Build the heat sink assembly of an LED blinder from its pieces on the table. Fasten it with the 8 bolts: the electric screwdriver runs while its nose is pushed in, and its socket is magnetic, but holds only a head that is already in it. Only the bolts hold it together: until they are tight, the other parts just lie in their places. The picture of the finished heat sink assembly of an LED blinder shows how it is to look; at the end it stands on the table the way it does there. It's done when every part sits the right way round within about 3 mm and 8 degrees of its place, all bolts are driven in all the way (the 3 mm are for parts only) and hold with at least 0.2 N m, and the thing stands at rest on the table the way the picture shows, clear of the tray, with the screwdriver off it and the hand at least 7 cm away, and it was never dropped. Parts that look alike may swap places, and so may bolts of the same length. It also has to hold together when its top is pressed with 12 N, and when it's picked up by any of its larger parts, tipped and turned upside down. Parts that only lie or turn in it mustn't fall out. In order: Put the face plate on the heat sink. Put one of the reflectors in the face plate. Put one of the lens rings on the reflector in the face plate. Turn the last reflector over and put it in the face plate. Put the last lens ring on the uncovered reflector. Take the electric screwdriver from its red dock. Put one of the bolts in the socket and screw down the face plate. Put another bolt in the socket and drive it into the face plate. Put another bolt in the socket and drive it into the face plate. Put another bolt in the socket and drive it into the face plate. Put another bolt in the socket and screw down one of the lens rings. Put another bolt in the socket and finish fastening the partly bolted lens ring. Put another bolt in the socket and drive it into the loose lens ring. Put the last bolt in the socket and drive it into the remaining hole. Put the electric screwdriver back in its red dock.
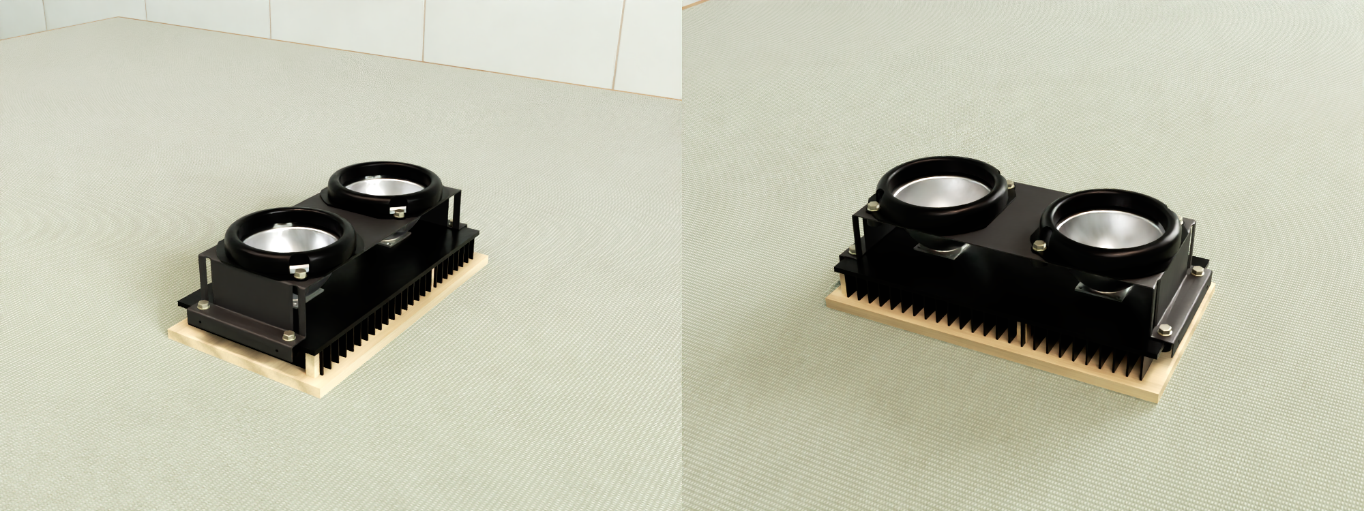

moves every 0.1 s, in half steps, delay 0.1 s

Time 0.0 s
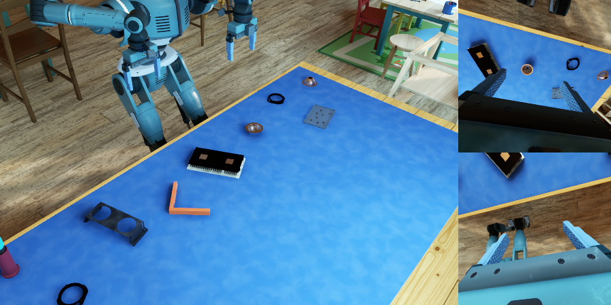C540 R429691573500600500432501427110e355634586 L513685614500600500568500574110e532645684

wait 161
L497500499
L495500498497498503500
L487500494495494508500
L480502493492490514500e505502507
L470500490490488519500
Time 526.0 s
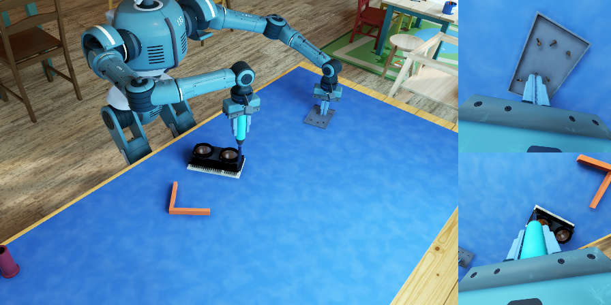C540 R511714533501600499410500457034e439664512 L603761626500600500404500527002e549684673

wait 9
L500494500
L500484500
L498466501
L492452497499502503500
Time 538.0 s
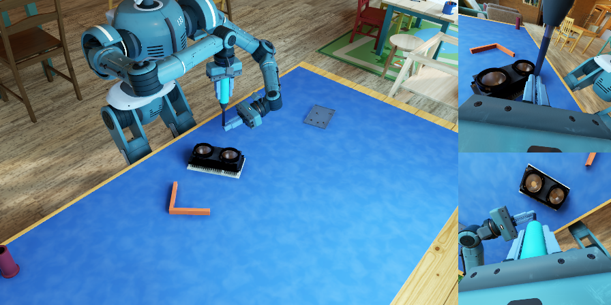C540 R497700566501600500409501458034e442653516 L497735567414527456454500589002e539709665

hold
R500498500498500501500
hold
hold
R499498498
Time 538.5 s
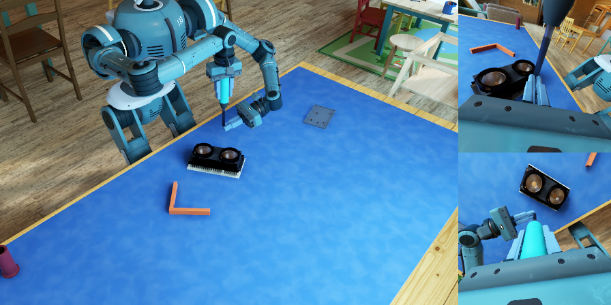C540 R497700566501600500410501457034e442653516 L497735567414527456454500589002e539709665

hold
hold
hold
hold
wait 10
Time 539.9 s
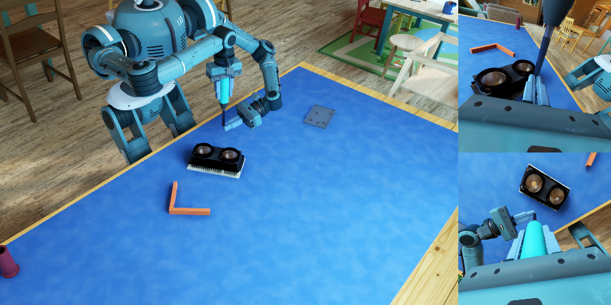C540 R497700566501600500410501457034e442653516 L497735567414527456454500589002e539709665

hold
hold
hold
hold
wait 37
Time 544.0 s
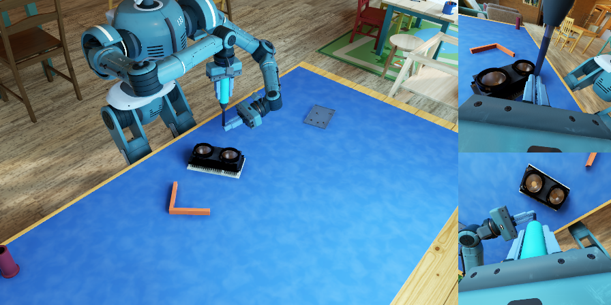C540 R497700566501600500410501457034e442653516 L497735567414527456454500589001e539709665

hold
hold
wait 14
L500500500500500500514
L501500502500500500507
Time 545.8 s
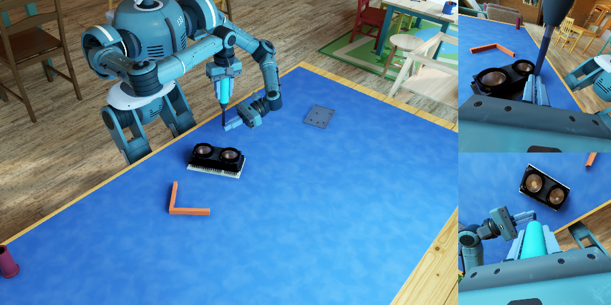C540 R497700566501600500410501457034e442653516 L497735567414527456454500589002e539709665

hold
L500500500
hold
R500492500 L503500501
R500486500 L508496505
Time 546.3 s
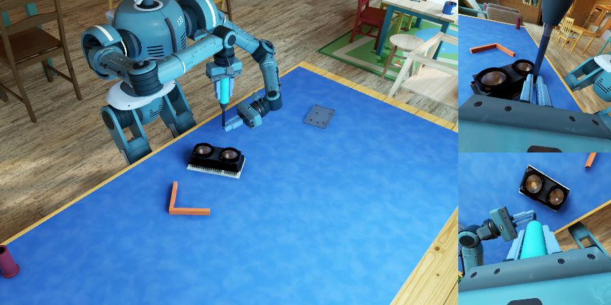C540 R497700566501600499410500457034e442653516 L497735567414527456454500589008e539709665

R500470500 L517484511
R497456497 L521470509
R476454481 L506460487504498494500
R450464464 L485462461506496487492
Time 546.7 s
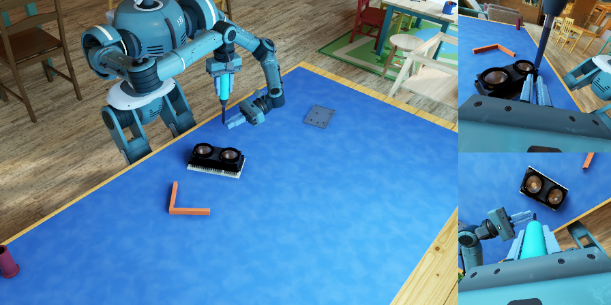C540 R497695566501600499410500457034e442651516 L500732569415527456454500589008e540707667

R429486450 L466494445507494484500
R423510446 L459534443508494486500
R424530448 L467562453506496489500
R427538449e414524460 L477568464505496492500
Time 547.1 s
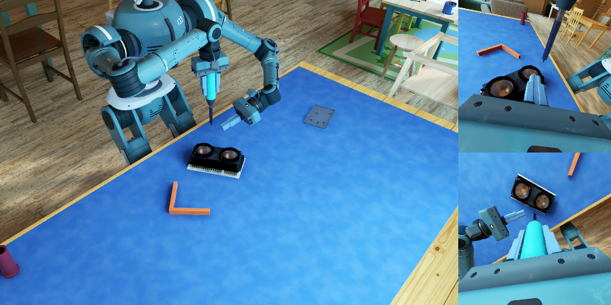C540 R484692557501600499410501457034e429651508 L494731559419537454451500587000e541705659

R430550452 L486556480
R437560458 L495538491
R457574472 L499520498
R477578485
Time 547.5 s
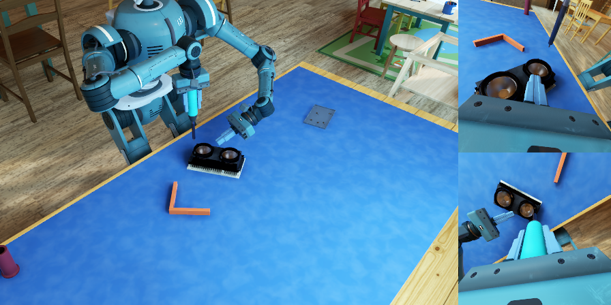C540 R471700548501600499410501457034e411657501 L491742554421541454449499586000e538710653

R492568495
R497552497
R500532500
R501516502
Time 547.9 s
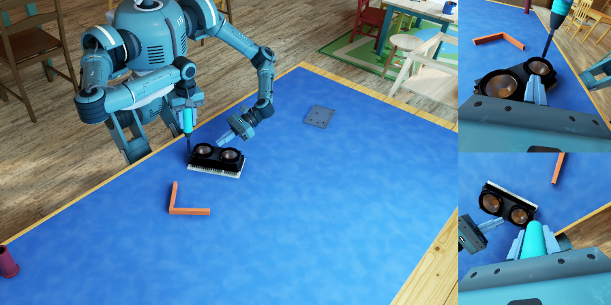C540 R466717544501600499410500457034e407665500 L491744554421541454449500586000e538710653

R501504502
hold
hold
hold
hold
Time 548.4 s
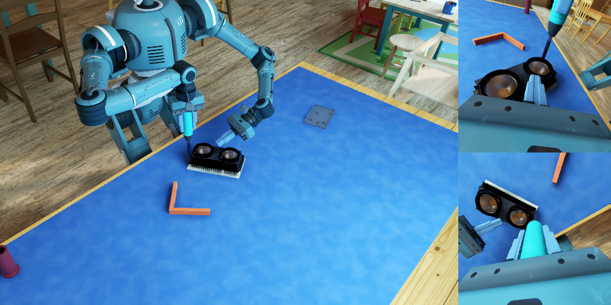C540 R466719545501600499410500457034e407667500 L491743554421541454449500586000e538710653

hold
hold
hold
hold
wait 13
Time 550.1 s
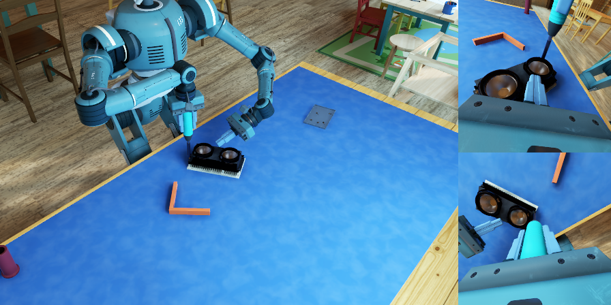C540 R466719545501600499410500457034e407667500 L491743554421541454449500586000e538710653

hold
hold
hold
hold
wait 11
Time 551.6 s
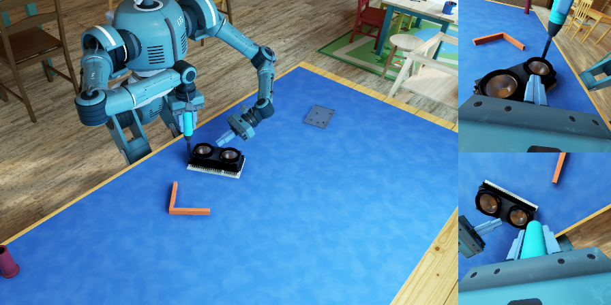C540 R466719545501600499410500457034e407667500 L491743554421541454449500586000e538710653

hold
hold
hold
hold
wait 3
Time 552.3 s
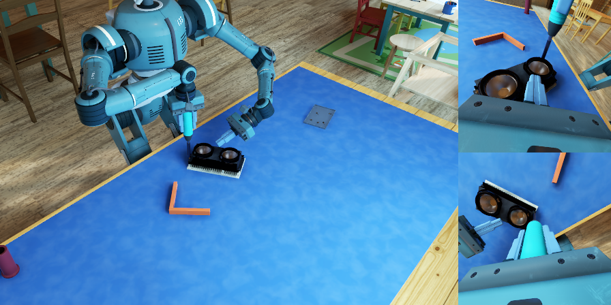C540 R466719545501600499410500457034e407667500 L491743554421541454449500586000e538710653

hold
hold
hold
hold
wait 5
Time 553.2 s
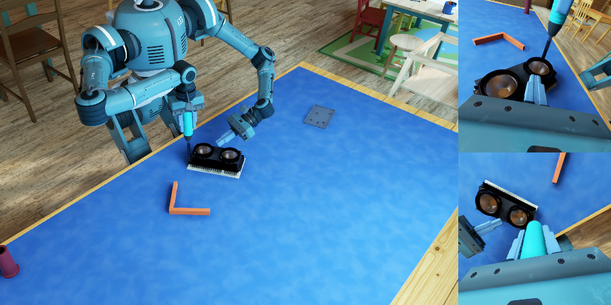C540 R466719545501600499410500457034e407667500 L491743554421541454449500586000e538710653

hold
hold
R502498499
R506500498 L500502500
R506502498 L498504501
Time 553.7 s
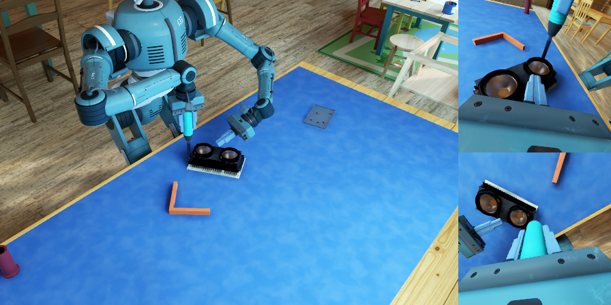C540 R466719545501600499410500457034e407667500 L491743554421541454449500586000e538710653

R504504499 L498506501
R500506500 L500506500
R500504500 L500506500
R500504500 L500504500
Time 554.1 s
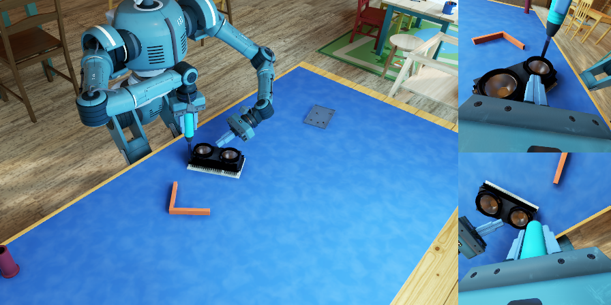C540 R467720544501600499410500457034e408667500 L491744554421541454449500586000e538711653

L500504500
R500502500 L502506499e502494499
R500502500 L502506499
R500502500 L502506499
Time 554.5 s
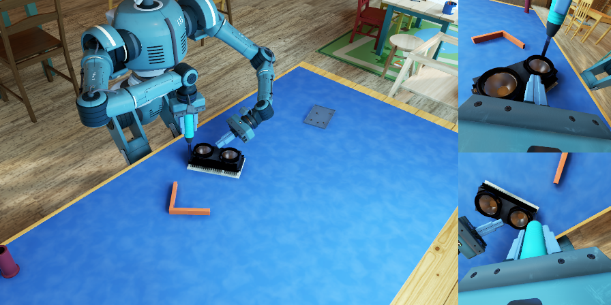C540 R467721544501600499410500457034e407668500 L491746554421541454449500586000e538711653

R503502501 L499510503
L499512503
hold
hold
